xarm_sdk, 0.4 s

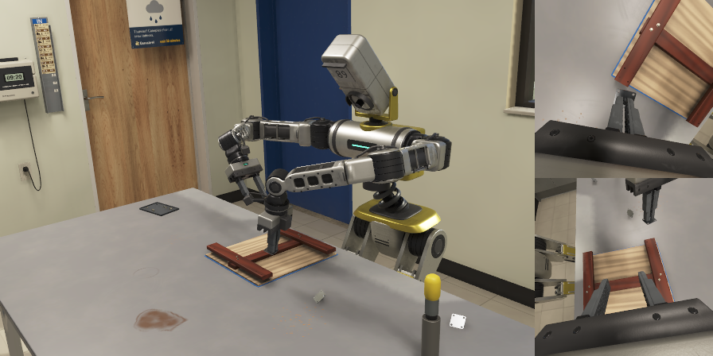R 381 -212 968, 3 62 -78, 100 -4 0, 50. L 492 -16 886, -2 -21 -98, -97 -24 7, 6. Base. Camera 1451 1092 1529, -62 -73 -29, -75 66 -5
right.set_servo_cartesian([381.0, -212.3, 967.7, 179.8, -38.3, 88.0])
right.set_gripper_position(384)
left.set_servo_cartesian([492.1, -16.1, 885.7, 175.8, -11.3, -75.2])
left.set_gripper_position(44)
base.move(0.0, 0.0, 0.0)

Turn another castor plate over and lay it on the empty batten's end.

right.set_servo_cartesian([379.9, -219.8, 964.5, 179.7, -35.0, 90.1])
left.set_servo_cartesian([501.8, -20.8, 831.2, 180.1, 0.0, -93.3])
left.set_gripper_position(4)
base.move(-0.1, 0.0, 0.0)
